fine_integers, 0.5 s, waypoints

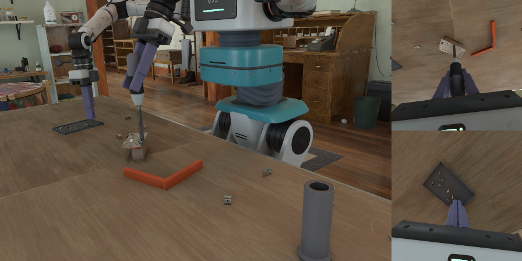R 472 -315 33, 1 6 -100, -70 -71 -5, 2. L 485 85 191, 50 0 -87, 0 100 0, 34. Base. Camera 829 835 323, -55 -78 -30, -81 59 -5
47203,-31473,3302,-28488,11717,158,163,48488,8540,19083,-14,26224,-14,3424,0,0,0

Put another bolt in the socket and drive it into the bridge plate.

47454,-25664,8665,-26938,1663,94,3,48887,7719,21913,6,26270,-35,50,-10,-1,1
